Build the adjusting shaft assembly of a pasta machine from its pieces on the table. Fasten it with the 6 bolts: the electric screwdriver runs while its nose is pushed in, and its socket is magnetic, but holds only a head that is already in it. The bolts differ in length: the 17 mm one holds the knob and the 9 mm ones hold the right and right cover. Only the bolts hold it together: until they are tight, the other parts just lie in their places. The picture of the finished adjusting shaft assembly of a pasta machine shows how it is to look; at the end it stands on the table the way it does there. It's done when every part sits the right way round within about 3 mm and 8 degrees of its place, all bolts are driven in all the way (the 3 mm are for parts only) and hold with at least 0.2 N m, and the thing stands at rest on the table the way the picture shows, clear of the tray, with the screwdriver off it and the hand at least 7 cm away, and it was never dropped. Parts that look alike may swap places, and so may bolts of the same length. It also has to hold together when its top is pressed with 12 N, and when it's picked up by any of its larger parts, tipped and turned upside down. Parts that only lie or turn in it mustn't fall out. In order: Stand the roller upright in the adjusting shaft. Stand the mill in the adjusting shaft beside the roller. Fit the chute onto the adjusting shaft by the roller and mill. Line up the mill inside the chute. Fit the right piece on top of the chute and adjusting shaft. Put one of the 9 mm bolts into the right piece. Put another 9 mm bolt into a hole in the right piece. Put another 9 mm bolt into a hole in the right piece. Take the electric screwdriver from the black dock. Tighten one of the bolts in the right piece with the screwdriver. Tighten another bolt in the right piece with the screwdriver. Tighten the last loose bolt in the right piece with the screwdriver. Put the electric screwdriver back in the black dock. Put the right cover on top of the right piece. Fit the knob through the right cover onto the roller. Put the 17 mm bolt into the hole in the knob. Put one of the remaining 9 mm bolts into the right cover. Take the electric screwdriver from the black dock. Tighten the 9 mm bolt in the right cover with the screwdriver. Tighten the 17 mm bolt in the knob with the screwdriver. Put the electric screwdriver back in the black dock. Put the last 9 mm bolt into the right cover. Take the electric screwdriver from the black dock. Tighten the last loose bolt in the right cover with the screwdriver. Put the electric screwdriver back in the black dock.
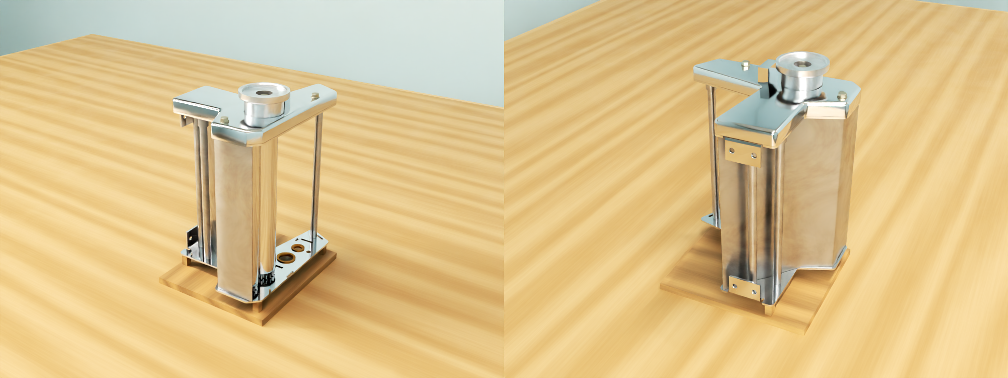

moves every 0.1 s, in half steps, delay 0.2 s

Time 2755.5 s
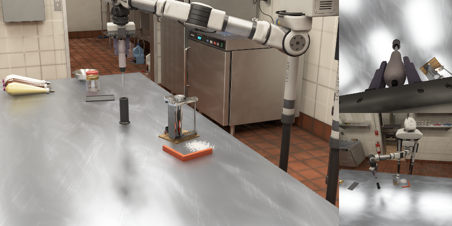C517 R449587729499600510598499518035e527542677

R500560498
R502564498
R502562500500498502500
R502562500
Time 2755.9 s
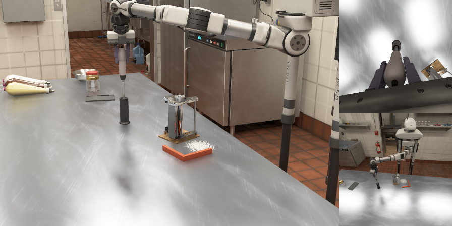C517 R449597729499600510598499518035e526547675

R502558500500500500500
R500544500
R500526500
R500510500
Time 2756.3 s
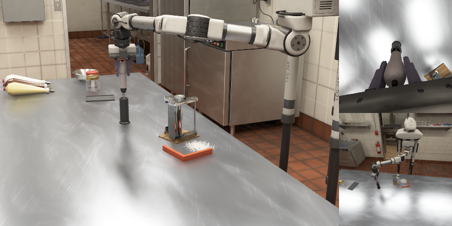C517 R449611728498600510598500519035e525553672

hold
hold
hold
hold
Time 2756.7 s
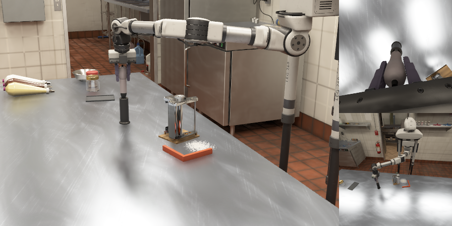C517 R449615729498600510598500519035e524555672

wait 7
R500500500
R500504500
R500506500
R500506500
R502506500
